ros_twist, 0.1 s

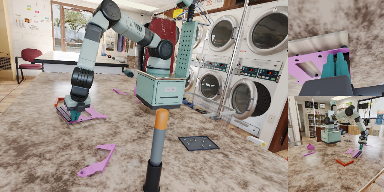R 487 109 42, 14 -42 -90, 95 31 0, 6. Camera 500 835 371, -42 -86 -28, -91 41 10

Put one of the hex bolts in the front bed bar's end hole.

twist: {linear: {x: -0.003, y: 0.003, z: -0.020}, angular: {x: 0.00, y: 0.00, z: 0.00}}
gripper: {position: 0.000}
